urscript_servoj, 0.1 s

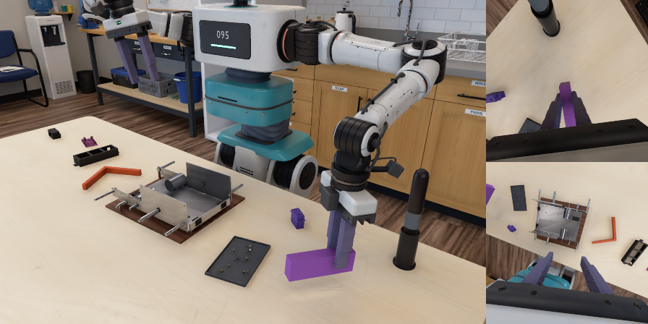R joints 108 37 -80 106 120 -98 66, 363 -97 336, -13 17 -98, 16 -97 -19, 70. L joints 82 85 -97 89 92 -73 -29, 392 541 71, 2 -3 -100, 54 84 -1, 24. Torso joints 356. Base. Camera 990 831 577, -67 -61 -42, -67 75 -1
servoj([1.8842, 0.6412, -1.3970, 1.8512, 2.1017, -1.7048, 1.1461]) # right
rq_move(116) # right
servoj([1.4262, 1.4827, -1.7010, 1.5461, 1.5971, -1.2688, -0.5148]) # left
rq_move(207) # left
set_torso([0.356])
set_base([0.000, 0.000, 0.0000])

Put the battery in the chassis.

servoj([1.7698, 0.5636, -1.3846, 1.7170, 2.0722, -1.6302, 0.9725]) # right
servoj([1.4246, 1.5013, -1.6687, 1.6523, 1.6276, -1.2440, -0.6413]) # left
rq_move(229) # left
set_base([0.000, 0.000, 0.0003])
